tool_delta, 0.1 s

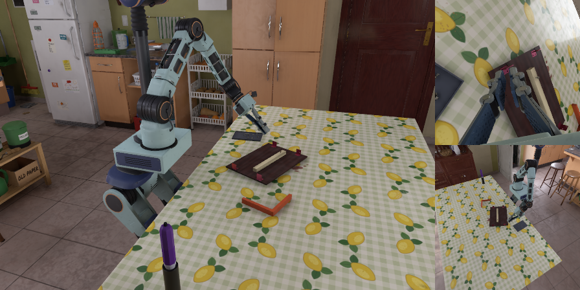R 209 642 1492, 62 69 -38, 42 -70 -58, 10. Base. Camera 726, -1 43 90, 100 3 0

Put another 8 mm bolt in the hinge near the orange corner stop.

R508486492496504530500 B500500500
